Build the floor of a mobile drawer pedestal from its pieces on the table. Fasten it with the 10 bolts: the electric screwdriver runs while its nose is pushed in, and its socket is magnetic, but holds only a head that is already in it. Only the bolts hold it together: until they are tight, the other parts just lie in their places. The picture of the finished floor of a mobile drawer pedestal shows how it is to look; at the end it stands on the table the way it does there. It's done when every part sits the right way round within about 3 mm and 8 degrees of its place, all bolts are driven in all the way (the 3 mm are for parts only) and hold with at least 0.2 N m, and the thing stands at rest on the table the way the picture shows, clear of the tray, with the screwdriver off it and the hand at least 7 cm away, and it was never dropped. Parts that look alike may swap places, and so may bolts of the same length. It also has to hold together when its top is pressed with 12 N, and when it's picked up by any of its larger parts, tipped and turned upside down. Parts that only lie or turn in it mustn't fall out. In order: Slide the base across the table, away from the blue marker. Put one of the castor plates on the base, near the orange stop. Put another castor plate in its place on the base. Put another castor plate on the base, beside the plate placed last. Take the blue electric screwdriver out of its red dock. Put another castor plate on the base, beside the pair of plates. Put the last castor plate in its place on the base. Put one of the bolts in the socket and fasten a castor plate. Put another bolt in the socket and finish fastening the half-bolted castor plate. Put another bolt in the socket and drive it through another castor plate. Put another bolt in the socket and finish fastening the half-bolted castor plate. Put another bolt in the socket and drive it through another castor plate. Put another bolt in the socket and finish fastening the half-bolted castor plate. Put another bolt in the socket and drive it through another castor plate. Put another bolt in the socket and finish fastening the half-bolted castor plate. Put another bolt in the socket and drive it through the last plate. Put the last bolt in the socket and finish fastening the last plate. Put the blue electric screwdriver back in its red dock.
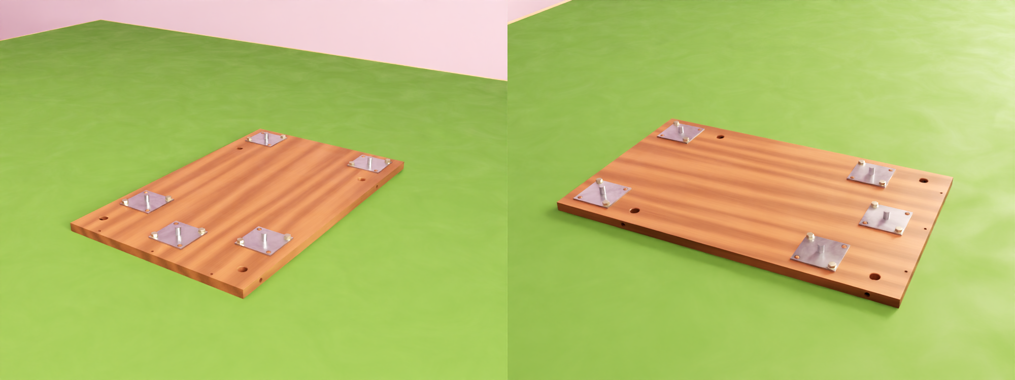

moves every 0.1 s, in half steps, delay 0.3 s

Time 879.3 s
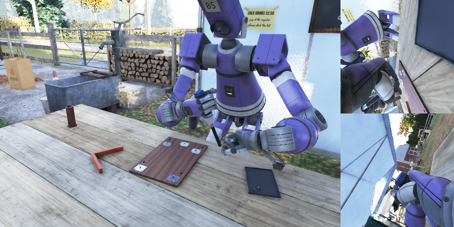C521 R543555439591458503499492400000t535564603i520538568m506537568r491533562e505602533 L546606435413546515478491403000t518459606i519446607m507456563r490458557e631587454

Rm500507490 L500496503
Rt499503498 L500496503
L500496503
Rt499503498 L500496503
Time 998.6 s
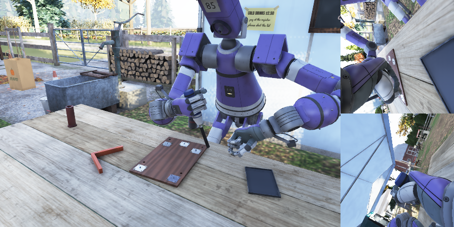C521 R534553435592462502499493400000t535564602i520537568m505536568r490533562e502598528 L554609432426558466529483406000t518459606i519446607m507456564r490458557e661560454

R527504510 L479500507506544511500
R527506510 L475500506503528506500
R524506510 L476500507501516501500
R521506507 L480498506500508500500
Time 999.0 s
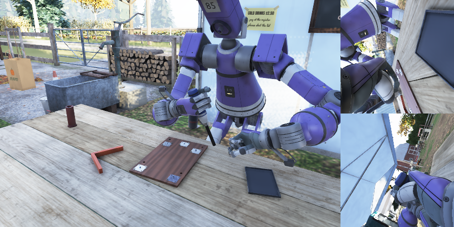C521 R537553437591459504501492400000t535564602i520537568m506536568r490533562e504600530 L552608434413549501493490401000t518459606i519446607m507456564r490458557e649570450

R513502504i500507489 L486498503
R507500501m500507490r500511492 L492500500
hold
hold
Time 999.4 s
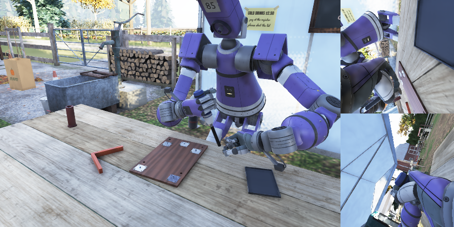C521 R543555439591458504501492400000t535564602i520537568m506536568r490533562e506602532 L547607436413546515478491403000t518459606i519446607m507456564r490458557e640573447

Ri501507489
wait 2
Rt499503499
hold
Rm499507490
Rt500502499
Rt500501499
hold
Rt499502499
Rr499511491
Rt499503498m500507490
Ri502507489
hold
Lt500496498
Rt499502499m501508490
Rt499501499i501507489
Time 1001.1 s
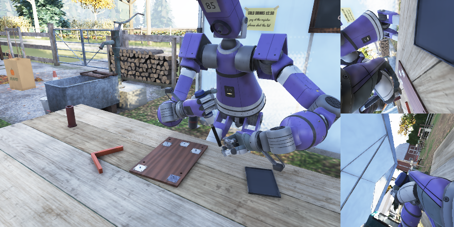C521 R543555439591458504501492400000t535564602i520537568m505536568r491533562e506602532 L546608436413546515478491403000t518459606i519446607m507456564r490458557e639573447

hold
hold
hold
Rr499511492
hold
Rm500507490
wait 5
Rm499507490
hold
Ri500507489
hold
hold
Ri501507489
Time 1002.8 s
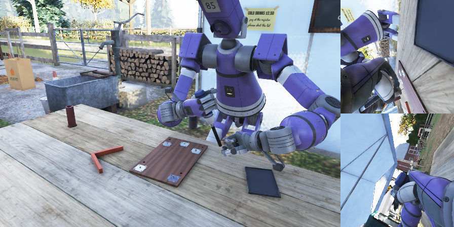C521 R543555439591458504501492400000t535564602i520537568m505536568r491533562e506602532 L546608436413546515478491403000t518459606i519446607m507456564r490458557e639573447

Rt499502499
Rm500508490
Rt499503499
hold
Rm501507490
hold
Rt500502499
hold
Rt500501499
Rt499502499
hold
Rt499503498
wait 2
Rt499503498i502507489
hold
Rm500508490 L500498500
Rt499502499i501507489 L499492499
Rt499501499 L497488497
L496488496
L496490496
L497490497
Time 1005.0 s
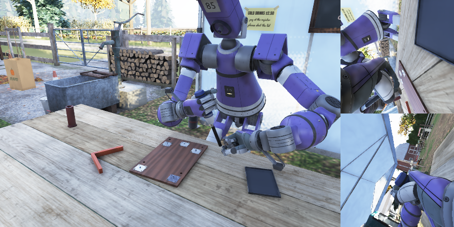C521 R543555439591458504501492400000t535564602i520537568m506536568r491533562e506602532 L546607435413546515478491403000t518459606i519446607m507456564r490458557e639573447

Rm499507490 L499492501
hold
L500498503
L500498503
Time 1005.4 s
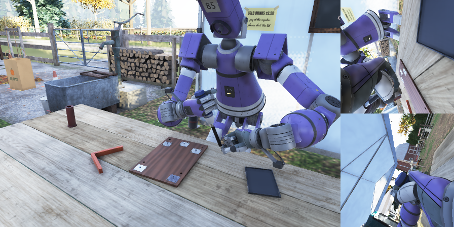C521 R543555439591458504501492400000t535564602i520537568m506536568r491533562e506602532 L545604435413546515478491403000t518459606i519446607m507456564r490458557e638573446

L500496503
hold
L500498503
Rm500508490 L499498504
L499496504
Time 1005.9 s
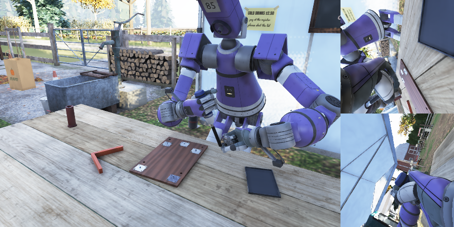C521 R543555439591458504501492400000t535564602i520537568m505536568r491533562e506602532 L545604435413546515478491403000t518459606i519446607m507456564r490458557e638572446

hold
L500500500
hold
Rm501507490
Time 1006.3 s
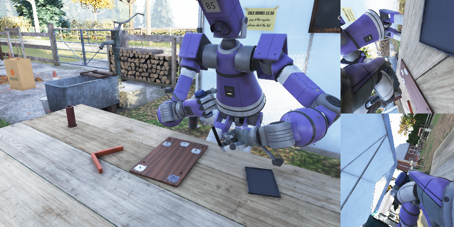C521 R543555439591458504501492400000t535564602i520537568m505536568r491533562e506602532 L545603436413546515478491403000t518459606i519446607m507456564r490458557e639572446

hold
hold
Ri500507489
hold
Lt500496497
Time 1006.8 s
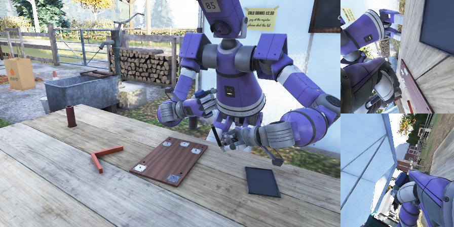C521 R543555439591459504501492400000t535564602i520537568m506536568r491533562e506602532 L545603436413546515478491403000t518459606i519446607m507456564r490458557e639572446

Ri501507489 L499498499t500495497i501505498m500499499
Rt500502499 L496498496r500499499
Rm500508490r498511491 L493496496t500494497
Rt499503499 L493494499m500500499
L494492500t501494496i501505497
Rr499511491 L493492501
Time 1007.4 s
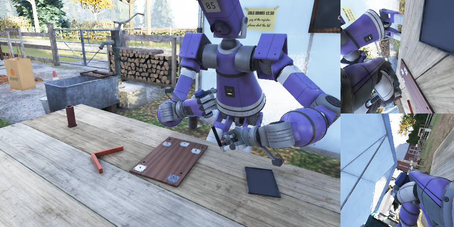C521 R543555439591459504501492400000t535564602i520537568m506536568r491533562e506602532 L545603435413546515478491403000t518459606i519446608m507455563r490457556e638572446

L493490501
Rt499502499 L493490501
L492488500
Rt500501499 L492488500
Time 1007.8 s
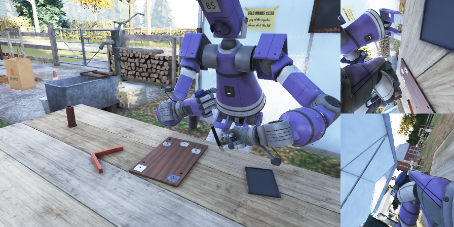C521 R543554439591459504501492400000t535564603i520537568m506536568r490533562e506602532 L544602435413546515478491403000t518459606i519446608m507455563r490457556e637572446

Rm499508490 L493488499t500494496
Rr499511492 L494490500
Rt499502499 L494490500
hold
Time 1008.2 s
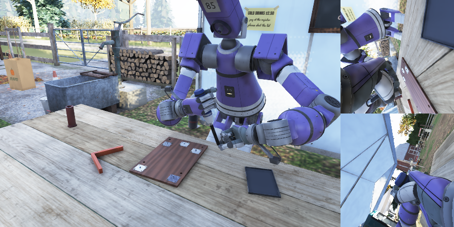C521 R543554439592460504500492400000t535564603i520537568m506536568r490533562e505602531 L543601435413547515478491403000t519459606i519446608m507455563r490457556e636572446

hold
hold
Rr500511492
Rm500508490
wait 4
Rr499511492
Rm500508490
L500494500t499495497i500504498
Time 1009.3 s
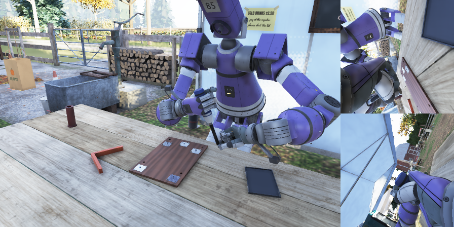C521 R543554439592461504500492400000t535564603i520537568m505536568r491533562e505601531 L542601435413546515478491403000t519459606i519446608m507455563r490457556e636572446

L504500501t499496497
L508504500t499497498i500503499m500500501
Ri502507489 L511506500t500497498r500501501
L511508500m500501502r500501502
L508510500t500498498m500501502
Ri501507489 L508512500i500502499m500501502r500501502
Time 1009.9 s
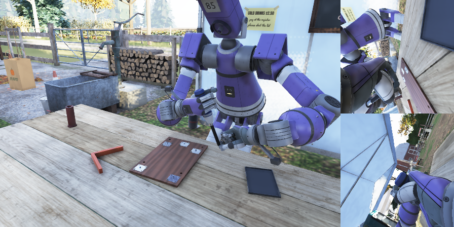C521 R543554439592460504501492400000t535564603i520537568m505536568r491533562e505602532 L544602435413546515478491403000t518459606i519446608m507455563r490457556e637573446

Rm501507490r498511491 L508516500m500500502
L510516499m500500502r500501502
L511512497
L514508497t500498499
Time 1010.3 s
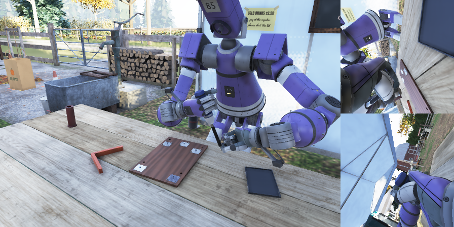C521 R543555439591459504501492400000t535564603i520537568m505536568r491533562e506602532 L545604435413546515478491403000t518459606i519446608m507456565r490458558e638573447

L518502499m500500501
Rr499511492 L517500497
Rm500508490 L510498499
L503500500
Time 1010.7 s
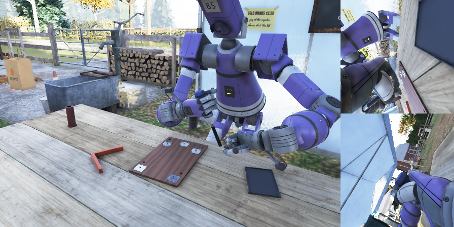C521 R543555439591458504501492400000t535564603i520537568m506536568r490533562e506602532 L547606435413546515478491403000t518459606i519446608m507456567r490459560e640573447

hold
hold
Lr500500501
hold
hold
Ri500507489m499507490r500511492
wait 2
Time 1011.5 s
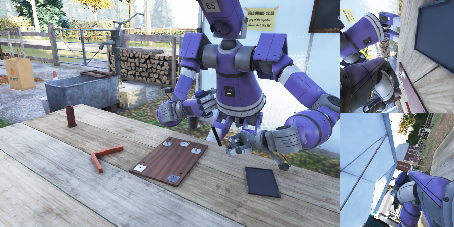C521 R543555439591458504501492400000t535564603i520537568m505536568r491533562e507602532 L550606435413546515478491403000t518459606i519446608m507456567r490459561e641573448

hold
Ri501507489
Rr499511491
Rt499503498
Rm500508490 Lt501498499m500500501
L497500500t501495498i501504497m499500500r500500499
Rt499503498 L494500500t501494497i501505496m500499498r500499498
Rt499504498 L487502501m500500497r500499497
Rm501507490 L483504503m500500497
L483502503m500500497r500499497
Rt499502499 L489502500m500499498
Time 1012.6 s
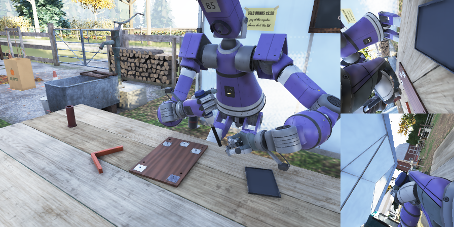C521 R543555439591458504501492400000t535564602i520537568m505536568r491533562e506602532 L549606435413546515478491403000t518459606i519446608m506456568r490459560e641573448

Rt500501499i502507489 L494500500
L499500501
hold
hold
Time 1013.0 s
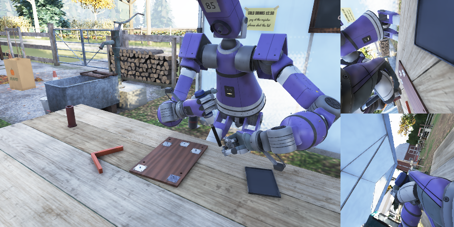C521 R543555439591458504501492400000t535565602i520538568m506536568r491533562e506602532 L546607435413546515478491403000t518459606i519446607m507455563r490457556e638574447

Ri501507489
hold
Rm500508490
hold
Rr499511492
hold
hold
Rm499507490
hold
Ri500507489
hold
hold
Rt499502499
hold
Ri501507489m500508490
Rt499503499
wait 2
Rt498503498m501507490 L500498500
Rt498504497 L499494499
L497490497
Rt500502499 L496488499
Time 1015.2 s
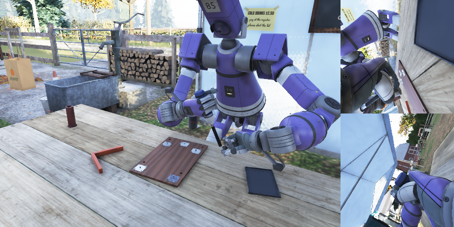C521 R543555439591458504501492400000t535564603i520538568m505536568r491533562e506602532 L546607435413546515478491403000t518459606i519446607m507455563r490457556e638574447

Rt500501499 L497488500
Ri502507489 L499490501
hold
L501496501
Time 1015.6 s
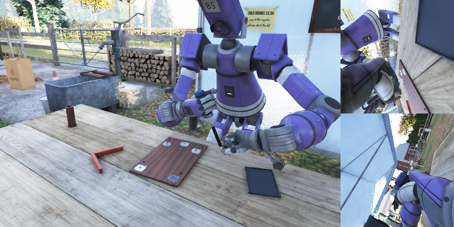C521 R543555439591458504501492400000t534564602i520538568m506536568r491533562e506602532 L545605435413546515478491403000t518459606i519446607m507455563r490457556e638574447

L500496503e503494497
Ri501507489r499511491
Rm500508490 L500498503
L500496503
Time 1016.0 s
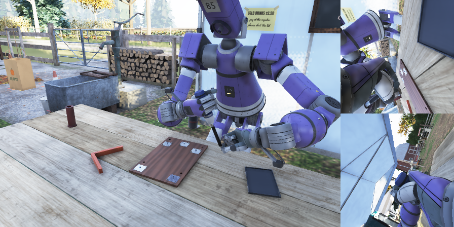C521 R543555439591458504501492400000t535564602i520537568m506536568r491533562e507602532 L545604435413546515478491403000t518459606i519446607m507455563r490457556e638573447

L500496503
L500496503t501494497
L499498504
Rm499508490 L497496503
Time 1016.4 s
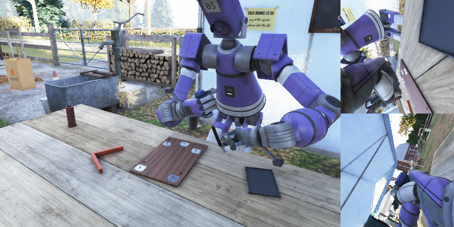C521 R543555439591458504501492400000t535564602i520537568m506536568r491533562e506602532 L545603435413546515478491403000t518459606i519446607m507455563r490457556e639573447

L499496501
L500500500
hold
L500500500
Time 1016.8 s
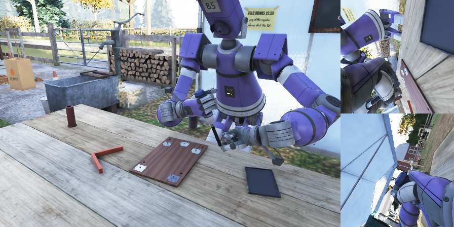C521 R543554439591459504501492400000t535564602i520537568m506536568r491533562e506602532 L545603436413546515478491403000t518459606i519446607m507455563r490457556e639573447

R500498500
Ri500507489
hold
Rm500507490
Rr499511492
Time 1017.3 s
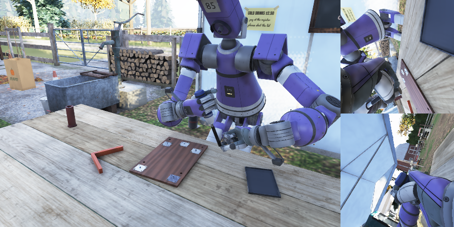C521 R543555439591459504501492400000t535564602i520537568m505536568r491533562e506602532 L545603436413546515478491403000t519459606i519446607m507455563r490457556e639573447

Ri501507489 L497500497
Rt499502499m501508490 L494500494
Rt499503499 L493498496
L494494500i501506497
L494492500
Rt499503498 L494492500
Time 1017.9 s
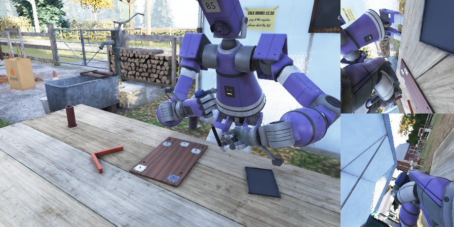C521 R543554439591459504501492400000t535564602i520537568m505536568r491533562e506602532 L544603435413546515478491403000t519459606i519446607m507455563r490457556e638573446

Rt499504498 L494490500
L492488500
L492488500
Rt499502499 L492488500
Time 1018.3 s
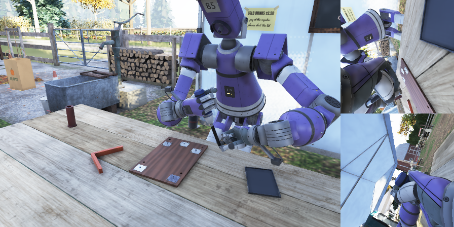C521 R543554439591459504501492400000t535564603i520538568m506536568r491533562e506602531 L544602435413546515478491403000t519459606i519446607m507455563r490457556e637573446

Rt499501499m500507490 L492490500t499495497
Ri502507489
L494492500
hold
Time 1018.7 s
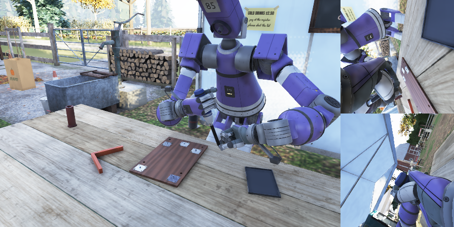C521 R543554439592460504500491400000t535564603i520538568m506536568r491533562e506602531 L543601435413547515478491403000t519458606i519447607m507455563r490457556e636573446

Ri501507489
Li501505498
Rm499508490 Lt499496497i501504498
Rr499511491
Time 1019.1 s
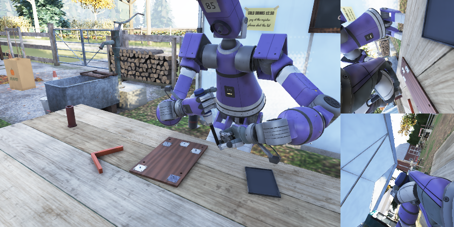C521 R543554439592461504500491400000t535564603i520537568m506536568r491533562e505601531 L542601435413547515478491403000t519458606i519447607m507455563r490457556e636573446

Lt499495497i501505498
hold
hold
hold
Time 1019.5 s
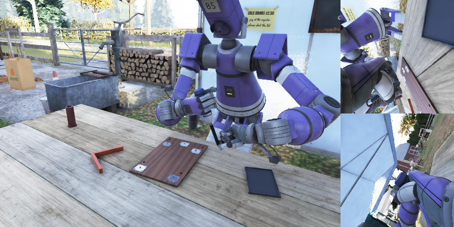C521 R543554439592461504500491400000t535564603i520537568m505536568r491533562e505601531 L542601435413547515478491403000t519458606i519447607m507455563r490457556e636573446

Lt499496497i500504498
hold
L499494499
Rm500507490 L504500499t499497498i501503499
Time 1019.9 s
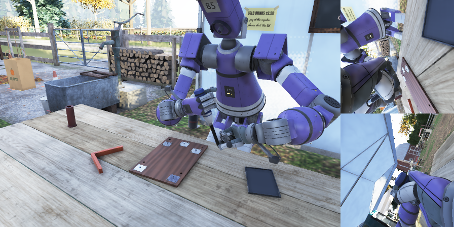C521 R543554439592461504500491400000t535564603i520537568m505536568r491533562e505601531 L542601435413547515478491403000t520458606i520447607m507455563r490457556e636573446

L508504500
L511508500t499498498i500502499m500500501r500500501
L511510500m500500502r500501502
L510512499m500501502
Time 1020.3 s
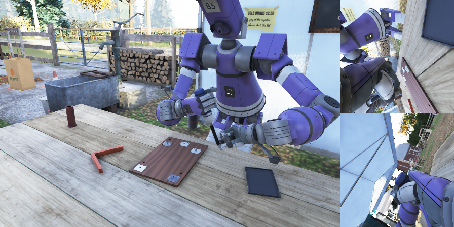C521 R543554439592461504501491400000t535564603i520537568m505536568r491533562e505601531 L543601435413546515478491403000t519458606i519447607m507455563r490457556e636573446

Rm501508490 L510514499t499498499m500501502r500501502
Rr499511492 L510516499t500499499i500501499m500501502
L510514499m500500502r500500502
Ri500507489 L510510499m500500502r500500502
